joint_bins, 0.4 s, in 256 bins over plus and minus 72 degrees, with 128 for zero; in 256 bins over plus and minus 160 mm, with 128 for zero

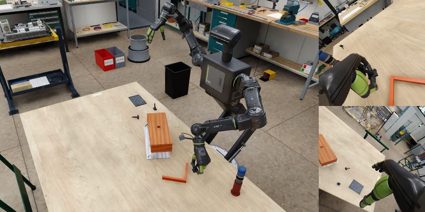R joints 25 122 21 102 122 -90 21, 308 -382 522, 0 0 -100, 100 0 0, 96, tips 15 -12 123, 21 106 124, 4 106 125, -13 107 122, -28 104 102. L joints 92 51 -112 94 53 -85 135, 535 376 82, 18 -3 -98, -17 -98 0, 7, tips 18 -31 107, 18 -61 109, 6 -45 63, -11 -43 56, -22 -42 50. Torso joints 379. Base. Camera 1193 1019 1103, -45 -69 -56, -84 54 2

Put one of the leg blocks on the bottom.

128 128 128 128 128 128 128 255 128 128 128 128 128 128 128 128 128 128 128 128 128 128 128 132 113 134 135 133 116 131 0 128 128 128 128 128 128 128 128 128 128 128 128 128 128 128 129 128 128 128
